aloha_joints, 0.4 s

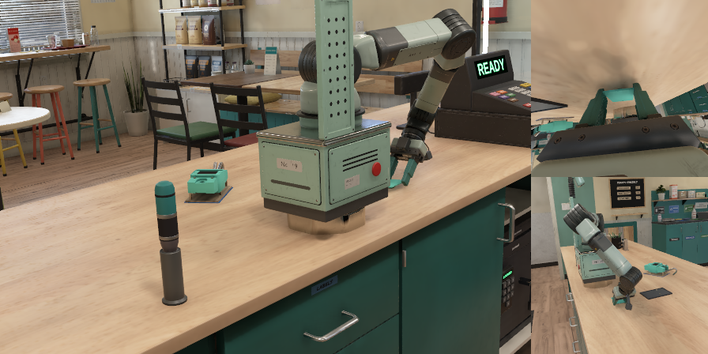R joints 113 78 40 94 -41 72 -146, 38 -366 20, -5 68 -73, -100 -7 0, 47. Camera -1038 1251 552, 68 -69 -26, -72 -69 -5
[1.969, 1.369, 0.692, 1.637, -0.708, 1.254, -2.552, 0.50]

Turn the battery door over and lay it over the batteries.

[1.971, 1.361, 0.695, 1.643, -0.705, 1.256, -2.551, 0.39]
